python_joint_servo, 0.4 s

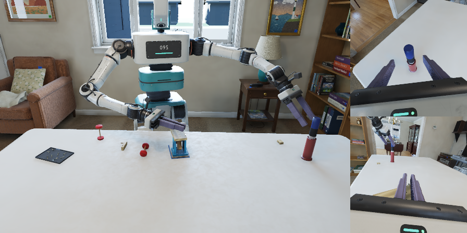R joints 35 40 -64 96 -48 4 -83, 552 -3 145, 58 80 -15, 81 -59 -2, 12. L joints 77 54 -81 62 -129 51 -131, 700 552 187, 62 35 -71, 48 -88 -1, 89. Torso joints 375. Base. Camera 1511 -280 642, -89 22 -40, 24 97 0
right.servo_j([0.615, 0.693, -1.112, 1.679, -0.829, 0.078, -1.448])
right.gripper.move(0.012)
left.servo_j([1.346, 0.947, -1.416, 1.082, -2.248, 0.893, -2.286])
left.gripper.move(0.089)
torso.move(0.375)
base.move(0.000, 0.000, 0.000)

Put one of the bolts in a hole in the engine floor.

right.servo_j([1.106, 0.840, -1.578, 1.788, -0.887, 0.106, -1.359])
right.gripper.move(0.021)
